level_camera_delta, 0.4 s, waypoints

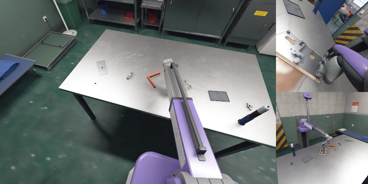R 287 862 626, -1 100 -1, 49 0 -87, 0, tips 18 35 104, 19 59 104, 7 32 70, -8 29 64, -17 31 56. Base. Head 17 55. Camera 894, 0 82 57, 100 0 0

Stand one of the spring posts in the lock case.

R502503500500502501501t499503497i501495497m500499501r500500498l500500501 B500500500
